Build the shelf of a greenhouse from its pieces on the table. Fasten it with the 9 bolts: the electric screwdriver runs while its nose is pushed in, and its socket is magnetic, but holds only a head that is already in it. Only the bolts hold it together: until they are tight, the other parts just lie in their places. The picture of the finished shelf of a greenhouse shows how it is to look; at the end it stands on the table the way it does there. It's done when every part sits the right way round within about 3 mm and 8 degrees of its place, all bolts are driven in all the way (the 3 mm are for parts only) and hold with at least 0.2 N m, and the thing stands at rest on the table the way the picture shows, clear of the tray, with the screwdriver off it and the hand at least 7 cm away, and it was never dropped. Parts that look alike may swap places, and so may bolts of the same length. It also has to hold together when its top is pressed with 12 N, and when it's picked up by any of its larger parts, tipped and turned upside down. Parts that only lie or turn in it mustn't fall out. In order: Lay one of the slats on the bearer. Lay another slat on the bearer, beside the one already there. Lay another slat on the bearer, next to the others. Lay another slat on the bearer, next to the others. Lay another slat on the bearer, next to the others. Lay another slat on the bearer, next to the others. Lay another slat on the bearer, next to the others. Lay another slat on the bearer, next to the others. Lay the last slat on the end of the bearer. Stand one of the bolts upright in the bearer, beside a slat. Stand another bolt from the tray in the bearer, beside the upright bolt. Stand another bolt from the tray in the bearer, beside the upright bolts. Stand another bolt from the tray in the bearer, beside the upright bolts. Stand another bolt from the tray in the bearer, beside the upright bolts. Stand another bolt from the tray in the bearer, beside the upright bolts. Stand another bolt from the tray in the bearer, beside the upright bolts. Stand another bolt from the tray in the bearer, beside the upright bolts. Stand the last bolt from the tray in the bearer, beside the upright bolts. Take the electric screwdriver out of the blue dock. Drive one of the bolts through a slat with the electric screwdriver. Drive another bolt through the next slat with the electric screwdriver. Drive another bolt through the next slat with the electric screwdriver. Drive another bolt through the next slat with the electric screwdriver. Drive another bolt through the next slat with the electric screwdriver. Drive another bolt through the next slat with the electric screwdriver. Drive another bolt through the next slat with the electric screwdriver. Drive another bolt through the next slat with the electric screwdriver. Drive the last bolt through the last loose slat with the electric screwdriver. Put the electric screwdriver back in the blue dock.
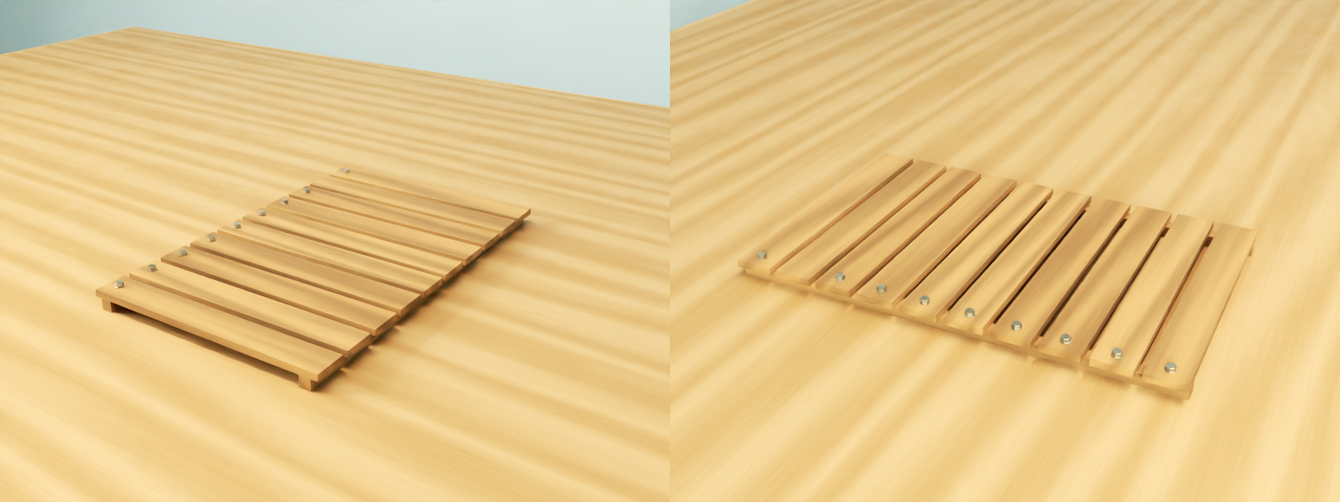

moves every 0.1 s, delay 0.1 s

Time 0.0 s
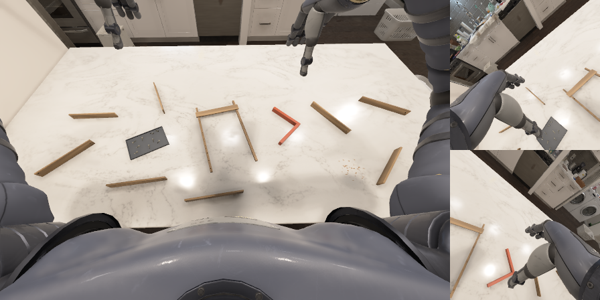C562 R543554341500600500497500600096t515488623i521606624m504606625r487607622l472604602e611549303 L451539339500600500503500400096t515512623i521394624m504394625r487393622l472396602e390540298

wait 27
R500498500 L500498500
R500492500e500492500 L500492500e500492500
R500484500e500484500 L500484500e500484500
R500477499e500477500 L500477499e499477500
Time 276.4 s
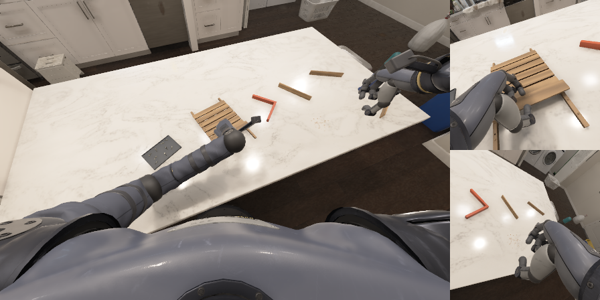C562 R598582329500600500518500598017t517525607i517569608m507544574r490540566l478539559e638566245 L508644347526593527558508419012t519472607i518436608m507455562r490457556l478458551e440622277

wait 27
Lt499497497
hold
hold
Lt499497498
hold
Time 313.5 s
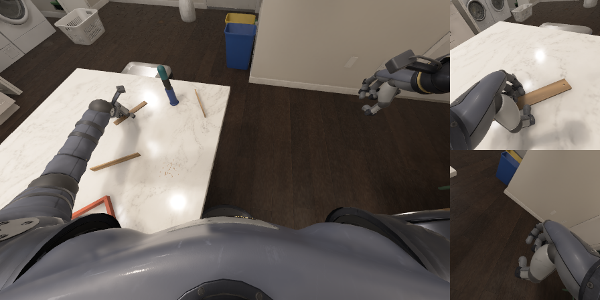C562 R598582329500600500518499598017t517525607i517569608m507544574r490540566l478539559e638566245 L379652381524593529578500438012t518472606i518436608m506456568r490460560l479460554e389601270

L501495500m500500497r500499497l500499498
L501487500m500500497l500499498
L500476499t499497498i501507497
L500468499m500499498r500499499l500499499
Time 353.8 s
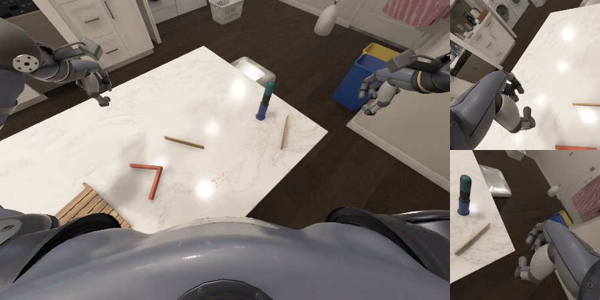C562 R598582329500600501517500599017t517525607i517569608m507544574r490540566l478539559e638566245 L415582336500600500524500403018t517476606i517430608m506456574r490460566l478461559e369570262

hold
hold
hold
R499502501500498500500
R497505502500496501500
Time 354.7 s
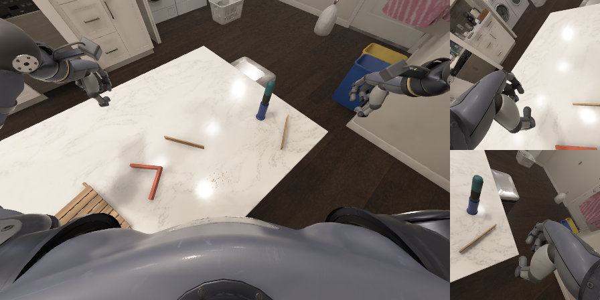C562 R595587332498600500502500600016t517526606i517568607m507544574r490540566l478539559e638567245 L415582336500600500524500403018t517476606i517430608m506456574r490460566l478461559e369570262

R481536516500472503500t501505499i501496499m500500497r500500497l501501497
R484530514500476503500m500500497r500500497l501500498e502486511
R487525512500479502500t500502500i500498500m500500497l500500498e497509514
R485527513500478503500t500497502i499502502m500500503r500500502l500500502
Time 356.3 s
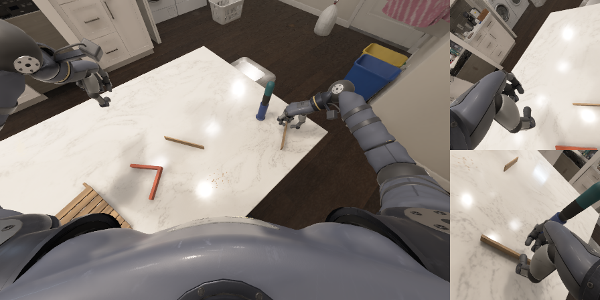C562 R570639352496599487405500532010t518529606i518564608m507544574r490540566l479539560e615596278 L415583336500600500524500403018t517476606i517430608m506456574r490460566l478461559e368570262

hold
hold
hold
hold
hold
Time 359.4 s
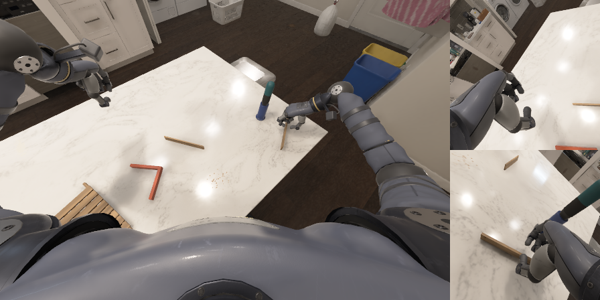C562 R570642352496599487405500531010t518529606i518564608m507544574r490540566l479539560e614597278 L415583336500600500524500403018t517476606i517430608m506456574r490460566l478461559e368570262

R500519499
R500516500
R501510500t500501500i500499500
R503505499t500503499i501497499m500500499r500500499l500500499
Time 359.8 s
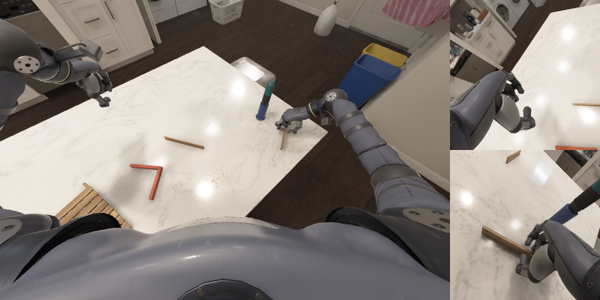C562 R570649352496599486405500531010t518529606i518564608m507544574r490540566l479539560e613599277 L415583336500600500524500403018t517476606i517430608m506456574r490460566l478461559e368570262

R504501498t500504498i501496498m500500497r500500497l500500497
R505499499t500504498i501496498l501500497
R505499499t500503499i500497499m500500497r500500497
R505500499t500502500m500500497r500500497l501501497
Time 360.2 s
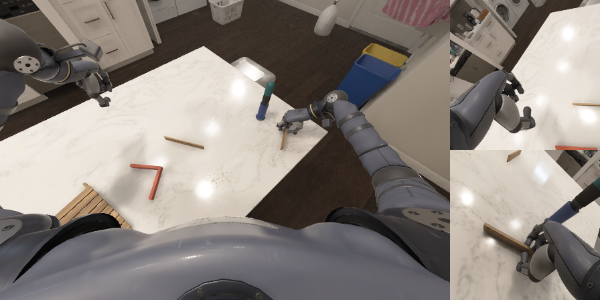C562 R572649351496599487405500531004t518533604i519560606m507544571r490540563l479539557e613599277 L415583336500600500524500403018t517476606i517430608m506456574r490460566l478461559e368570262

R504500498l500500498
R503501499498500501500t500499501i500501501m500500501r500500501l500500501
R502502500495500502500t500493503i499507502r500500503l500500503
R502503500493500502500t500491503i499508501r500500504l500500503
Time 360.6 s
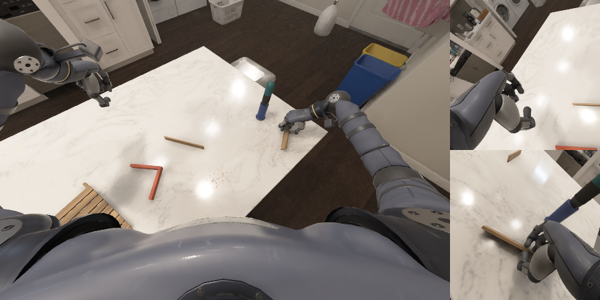C562 R574649351495599485405500531003t518534605i518560607m507544569r490540562l479539556e614599276 L415583336500600500524500403018t517476606i517430608m506456574r490460566l478461559e368570262

R502504500491500503500t499493501m499500504r500500502l500500503
R502504501490500503500t499494499i499506500r500500502
R501505501490500503500t499495500i499506500
R500506500491500503500t499496499m500500501
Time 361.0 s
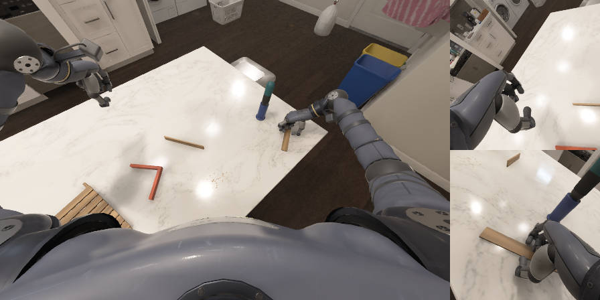C562 R575651350491595472405500532017t517525606i517569607m506544573r490540565l479539559e610599281 L415583336500600500524500403018t517476606i517430608m506456574r490460566l478461559e368570262

R500505500494500502500t500498500
R500502500497500501500
hold
Rt500499500
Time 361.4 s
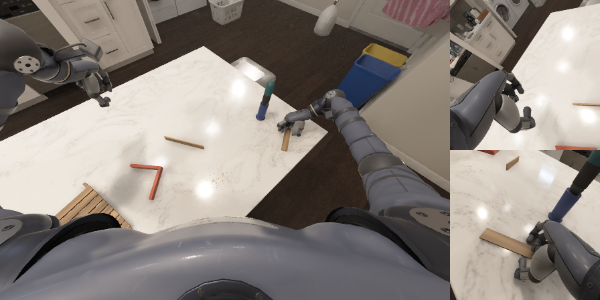C562 R574652350488593465405500532021t517522606i517572607m506544574r490540566l479539559e607598286 L415583336500600500524500403018t517476606i517430608m506456574r490460566l478461559e369570262

hold
Rt499499501
hold
Rt499499501i500501501
Rt500504501i500496501
hold
Rt501511500i501489500
Rt500502499i500498499
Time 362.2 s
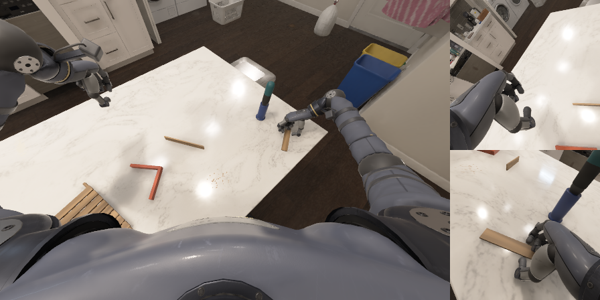C562 R574652350488593465405500532019t517523607i517570608m506544574r490540566l479539559e607598286 L415583336500600500524500403018t517476606i517430608m506456574r490460566l478461559e369570262

Rt500503498i501497498m500500498r500500498l500500498
Rt500502498i501498498m500500497r500500497
Ri500498499m500500497l500500497
R500501500t500503500i500497500m500500497r500500497
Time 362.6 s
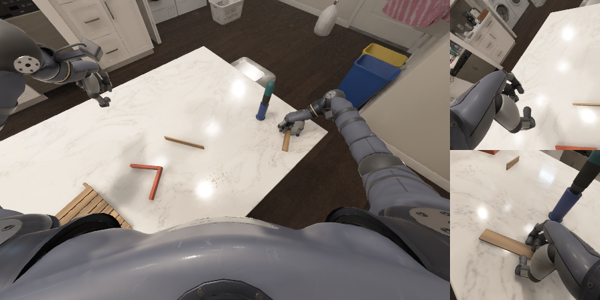C562 R574652350488593464405500532012t518527605i518565607m506544572r490540564l479539558e607598285 L415583336500600500524500403018t517476606i517430608m506456574r490460566l478461559e368570262

Rt500504500m500500497r500500497l500500498
Ri501495499m500500497l500501498
Rt500505499i501494498m500500497r500500497l501501498
Rm500500497l500501498
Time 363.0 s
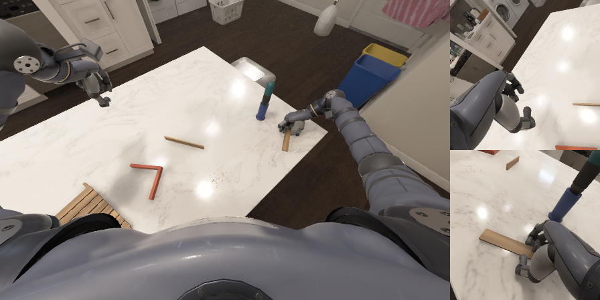C562 R574652350488593465405500532012t518528606i518565607m506544568r490540561l479539555e607598286 L415583336500600500524500403018t517476606i517430608m506456574r490460566l478461559e369570262

Rm500500497r500501497l500501498
Rm500500497l500500498
R500500500m500501498l500501498
R500498500m500501498r500501499
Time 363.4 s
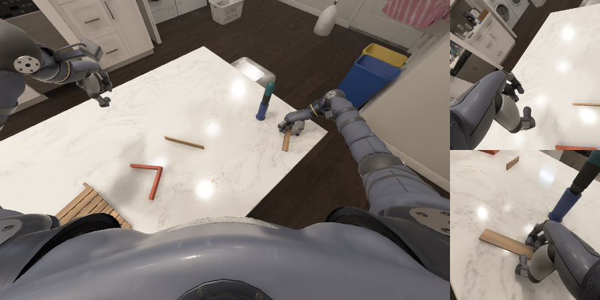C562 R574652350488593465405500532012t518528606i518565607m506544565r490541558l479541552e607598286 L415583336500600500524500403018t517476606i517430608m506456574r490460566l478461559e368570262

R500491499
R500483499r499501499
R501473500r499501499
R500466500
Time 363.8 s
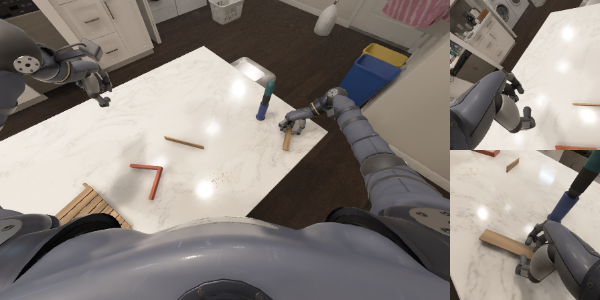C562 R574649350488593464405500532012t518528607i518565607m506545563r490542557l479542551e608598285 L415583336500600500524500403018t517476606i517430608m506456574r490460566l478461559e368570261

R500471500
R500482501
R499492501
Rt500506497
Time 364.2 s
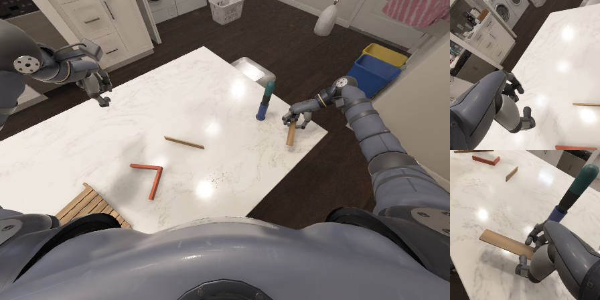C562 R574637350488593465405500532012t518528607i518565607m506545563r490543556l478542551e611594285 L415583336500600500524500403018t517476606i517430608m506456574r490460566l478461559e368570262

hold
hold
hold
hold
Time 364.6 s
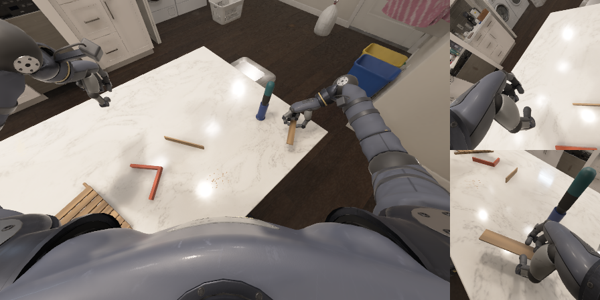C562 R574637350488593465405500532012t518528606i518565608m506545563r490543556l478542551e611594285 L415583336500600500524500403018t517476606i517430608m506456574r490460566l478461559e368570262

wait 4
R500498498
R498496495
R494491488
R489485480
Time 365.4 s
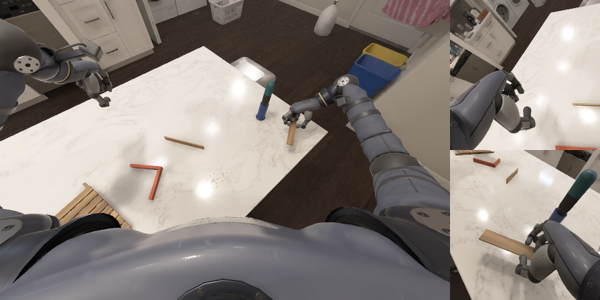C562 R573635348488593465405500532012t518528606i518565608m506545563r490543556l478542551e612595283 L415583336500600500524500403018t517476606i517430608m506456574r490460566l478461559e368570261

R486480474
R485478472
R487480476
R491487484
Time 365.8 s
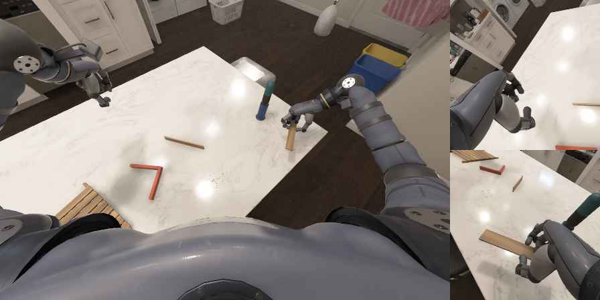C562 R567627337489593465405500532012t518528606i518565608m506545563r490543556l478542551e618594275 L415583336500600500524500403018t517476606i517430608m506456574r490460566l478461559e368570262

R495493492
R498498497
hold
hold
hold
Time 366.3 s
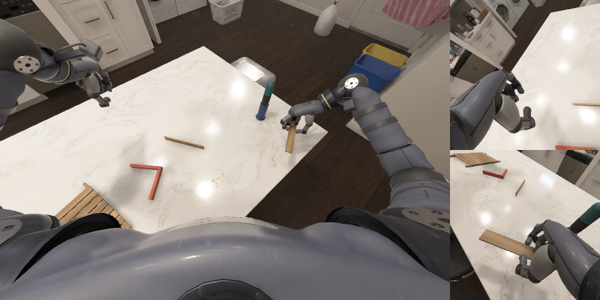C562 R566625335488593465405500532012t518528606i518565608m506545563r490543556l478542551e619593273 L415583336500600500524500403018t517476606i517430608m506456574r490460566l478461559e368570262

B498500499
R501500499 L502500501 B488500495
R505499497500501500500 L506500503500501500500 B473500488
R509498493500502500500 L509498501500502500500 B461500489
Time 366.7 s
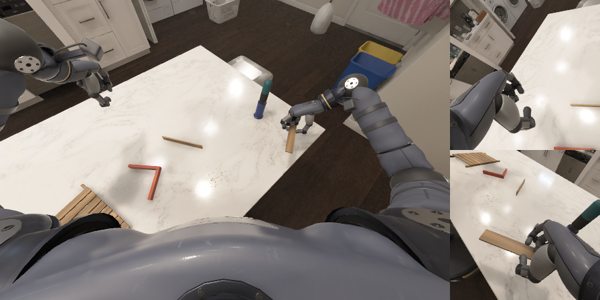C563 R567625333488592464405501532012t518528606i518565608m506545563r490543556l478542551e620593271 L416584336500600499524499403018t517476606i517430608m506456574r490460566l478461559e370571261

B458500492
R499498497 L499498496501500500500 B464499494
R495501504500499500500 L495502499500499500500 B480499501
R491503509500498500500i501495498 L491503500500498500500 B494499508
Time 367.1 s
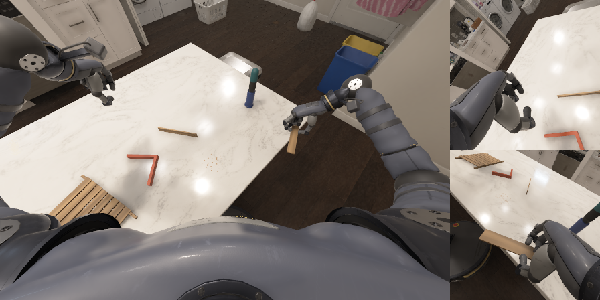C562 R567624335488593465406500533012t518528606i518565608m506545563r490543556l478542551e620593274 L416582337499600501523501403018t517476606i517430608m506456574r490460566l478461559e369572266

R490503511499497500500 L489503500499498500500 B501499510
R492501507 L492502497499498500500 B501499512
R494499502500498500500 L494499492500498500500 B500499518
R493498502501498500500 L493498490501498500500 B500499525
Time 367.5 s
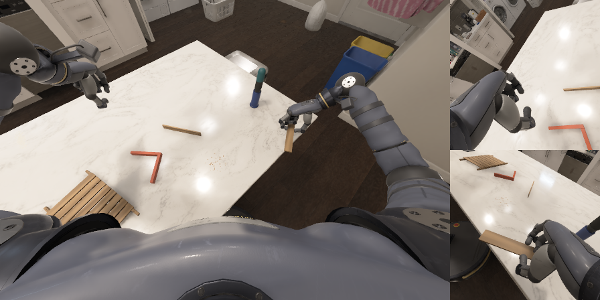C562 R564625336489592464405500530012t518528606i518565608m506545563r490543556l478542551e618594274 L413583334500600500526500403018t517476606i517430608m506456574r490460566l478461559e368569260

R489499505501497499500 L489499491500497500500 B500499533
R486500508500497499500 L486501492500497500500 B500499540
R485500508500497500500 L487501491500497499500 B500499546
R487499505500497500500 L488499488500497500500 B500499552
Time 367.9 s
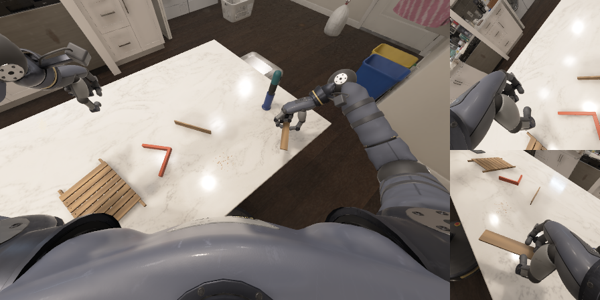C562 R559625339491593464403500526012t518529606i518565608m506545563r490543556l478542551e614595280 L408583330500600500530500405018t517476606i517430608m506456574r490460566l478461559e364563250

R488499504500497500500 L489499489500497500500 B500499557
R489500505500497500500 L490500491500497500500 B499499562
R489500505 L491500492500498500500 B499499567
R490500504500498500500 L491500492500498500500e498471480 B500499571
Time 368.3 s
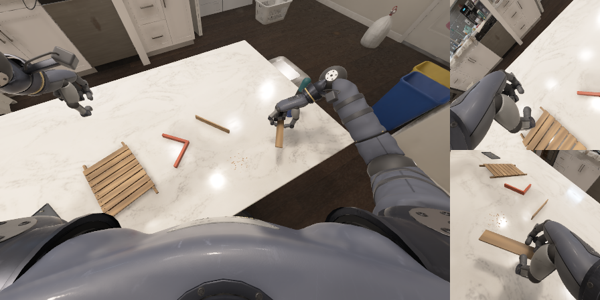C562 R554625341492593463402500522012t518529606i518565608m506545563r490543556l478542551e610596284 L404583326500600500534500406018t517476606i517430608m506456574r490460566l478461559e362552241

R491499503500498500500e495499508 L492499491500498500500e500475482 B500499575
R492500504500498500500 L493500493500498500500 B500499578
R493500503501498500500 L494499494500498500500 B500499581
R493500502 L495501494500498500500e501492490 B500499583
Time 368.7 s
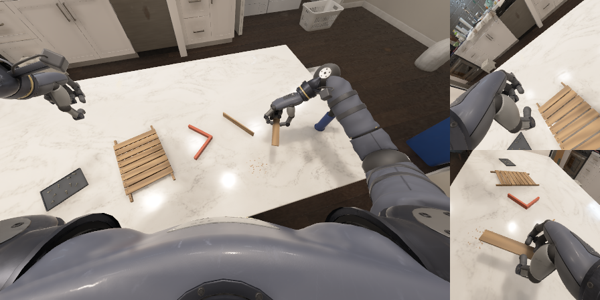C562 R551625342493593463402500519012t518529606i518565608m506545563r490543556l478542551e607596288 L401583323499600500537500407018t517476606i517430608m506456574r490460566l478461559e362543235

R495499502500499500500 L498501496500499499500 B499499585
R496499501500499500500 L502501498500500498500 B499499586
R497499501500499500500 L503501499500501498500e499502499 B500499587
R497500500 B500499587
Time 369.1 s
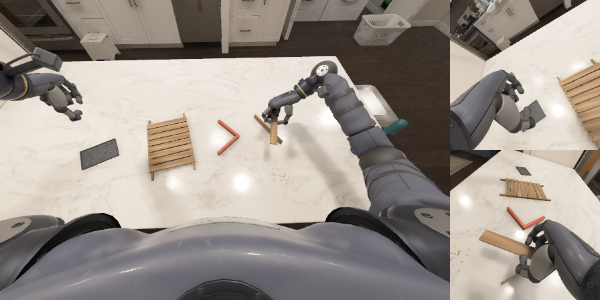C562 R549623343494593463402500518012t518529606i518565608m506545563r490543556l478542551e608596286 L401582322501600500537500407018t517476606i517430608m506456574r490460566l478461559e363541238

B500499587
L499500499 B500499586
R501500499 L498498499500499501500 B501499585
R502500499 L498498499 B500499583
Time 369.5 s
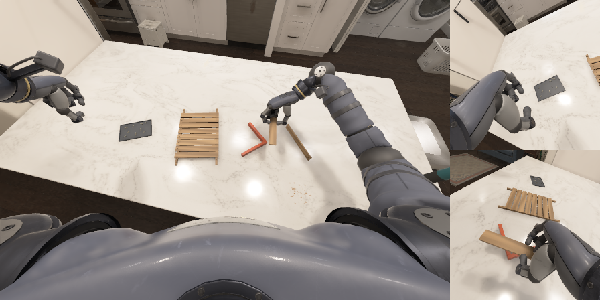C562 R548624343494593463402500517012t518529606i518565608m506545563r490543556l478542551e608596286 L401583322502600500537499407018t517476606i517430608m506456574r490460566l478461559e363543237

R504500499t500505498 L497498500500499502500 B500499581
R505499498500501500500 L499498501 B500499577
R506499497500502500500 L503499504500501501500 B501499573
R507500497 L506500506500502500500 B501499569
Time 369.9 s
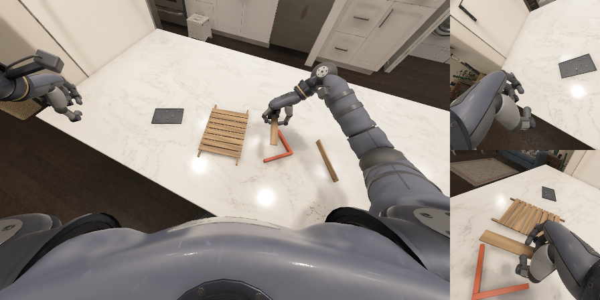C562 R550624343493593463402500518012t518529606i518565608m506545563r490543556l478542551e608596286 L400582323500600500538500407018t517476606i517430608m506456574r490460566l478461559e363543237

R508501498500502500500 L507500506500502500500 B500499566
R508500497 L507500506500502500500 B500499561
R508499496500502500500 L507499506500502500500 B500499555
R510500495500503500500 L509499508500502500500 B501499549
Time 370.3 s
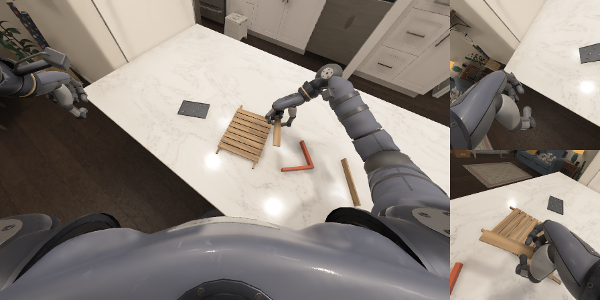C562 R553624341493593463402500520012t518529606i518565608m506545563r490543556l478542551e610596284 L403582325500600500535500406018t517476606i517430608m506456574r490460566l478461559e363548241

R511501495500503500500 L510500509500502500500 B501499544
R512500496500502500500 L510500509500503500500e503520519 B501499538
R512500495500502500500 L510500508500503501500 B500499533
R511500494500503500500 L511500508500503500500e506523521 B500499526
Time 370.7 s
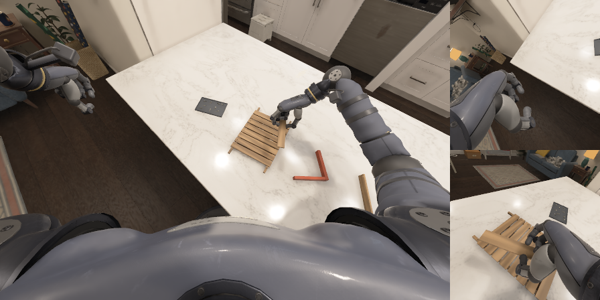C562 R558624339491593463403500525012t518529606i518565608m506545563r490543556l478542551e613594282 L407582329500600500531500405018t517476606i517430608m506456574r490460566l478461559e363557248

R512499494500503500500 L512500509500503500500 B500499518
R514500493500503500500 L513501510500503500500 B501499511
R514501493500503501500 L513500511500503501500e509520523
R513500494500503501500 L512499510500503500500
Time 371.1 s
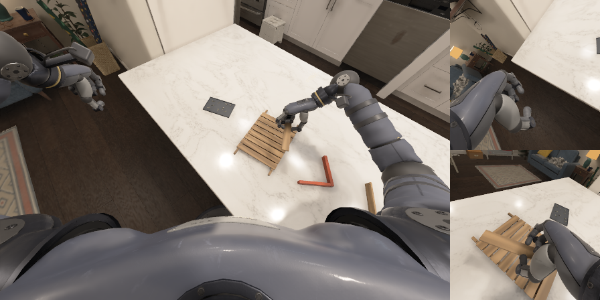C562 R563625337490593464404501528012t518529606i518565608m506545563r490543556l478542551e616594278 L412583333500600500527500404018t517476606i517430608m506456574r490460566l478461559e365565255

R509500495500503500500 L509500507500502500500
R505500496 L506500503e504508510
R503499498 L503500501
L501500501500501500500
